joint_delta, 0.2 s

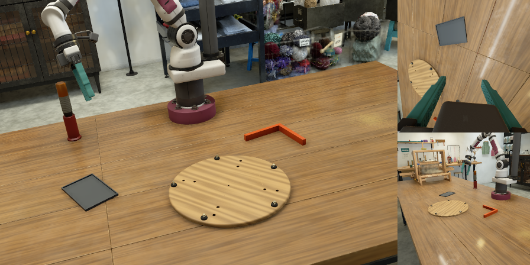R joints 78 22 103 6 77 -36, 178 -331 206, 40 20 -89, -89 -17 -44, 70. Camera 1395 -280 634, -88 19 -45, 25 96 -10

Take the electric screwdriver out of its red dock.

R533435513467440453500
